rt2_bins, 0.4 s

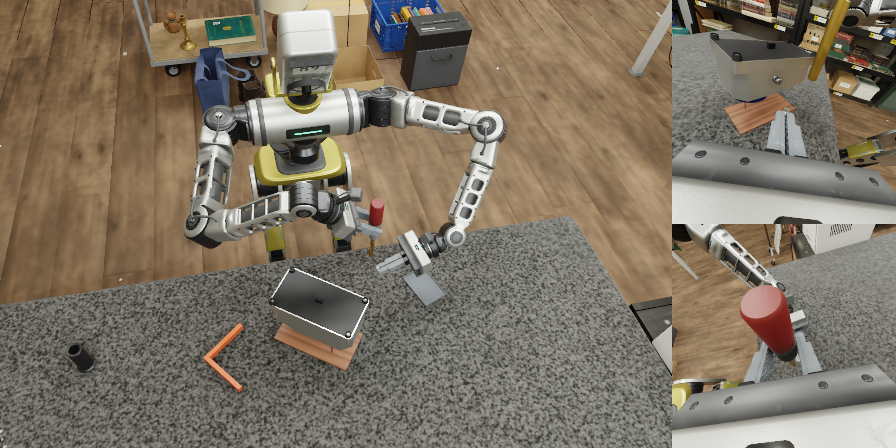R 428 100 348, 1 80 -61, 100 -2 0, 32. L 443 132 168, 14 -95 -29, -99 -15 0, 2. Base. Camera 1125 -171 1316, -59 15 -79, 21 98 3

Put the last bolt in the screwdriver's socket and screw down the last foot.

0 128 128 128 128 128 128 255 122 118 138 109 125 75 255 128 128 128
